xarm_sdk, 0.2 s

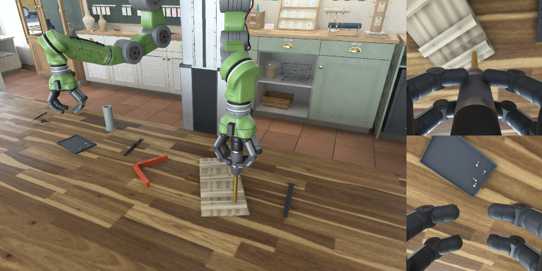R 492 -302 170, 0 0 -100, -43 91 0, 26, tips 18 -21 130, 18 21 131, -18 21 131, -18 -21 130. L 554 389 157, 2 1 -100, 9 100 1, 12, tips 18 14 129, 18 -13 130, -18 -11 130, -18 13 131. Base. Camera 1195 603 589, -80 -39 -46, -43 90 -1
right.set_servo_cartesian([491.7, -301.5, 170.5, 179.8, 0.0, -154.8])
right.set_gripper_position(178)
right.move_thumb(18.4, -21.4, 130.2)
right.move_index(18.4, 21.1, 130.8)
right.move_middle(-18.4, 20.9, 130.6)
right.move_ring(-18.4, -20.8, 130.5)
left.set_servo_cartesian([553.8, 389.1, 157.2, 179.3, 1.3, 174.8])
left.set_gripper_position(78)
left.move_thumb(18.5, 14.5, 129.5)
left.move_index(18.4, -13.1, 129.8)
left.move_middle(-18.4, -11.5, 129.9)
left.move_ring(-18.4, 13.4, 130.5)
base.move(0.0, 0.0, 0.0)

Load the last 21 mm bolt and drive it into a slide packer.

right.set_servo_cartesian([492.0, -301.2, 170.6, 179.8, 0.0, -154.8])
right.move_thumb(18.4, -21.1, 130.2)
right.move_index(18.4, 21.2, 130.7)
right.move_middle(-18.4, 21.4, 130.8)
right.move_ring(-18.4, -20.5, 130.8)
left.set_servo_cartesian([552.6, 389.0, 150.5, 179.5, 1.0, 174.9])
left.set_gripper_position(0)
left.move_thumb(17.7, 9.2, 126.7)
left.move_index(21.4, -2.2, 124.0)
left.move_middle(-15.4, -2.4, 125.0)
left.move_ring(-15.4, 1.3, 123.7)
